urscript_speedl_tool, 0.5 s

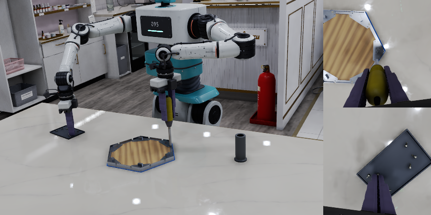R -469 706 1720, 0 100 0, 3 0 100, 2. L -14 578 1514, 0 100 0, 72 0 69, 34. Base. Camera 721, -2 34 94, 100 7 0

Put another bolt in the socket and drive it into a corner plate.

speedl(in_tool([-0.013, 0.021, -0.067, 0.29, -0.16, -0.55]), a=5) # right
rq_move(255) # right
speedl(in_tool([0.001, -0.001, 0.001, 0.00, -0.01, -0.18]), a=5) # left
rq_move(207) # left
set_base([0.000, 0.000, 0.000])
